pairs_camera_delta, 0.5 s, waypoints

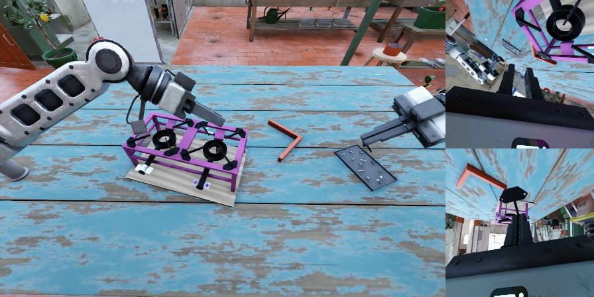R 333 -23 412, -77 42 48, 20 87 -45, 2. L -13 -64 393, 81 37 45, -29 -42 86, 20. Base. Head 0 50. Camera 460, 0 -64 -77

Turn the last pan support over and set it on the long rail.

R: position x=-113 y=-34 z=-40 rotation rx=+5.3 ry=-18.1 rz=+11.0 grip=-2 | L: position x=+48 y=-17 z=-22 rotation rx=+33.2 ry=+25.7 rz=-2.1 | base forward=+0 left=+0 turn_left=+0.0
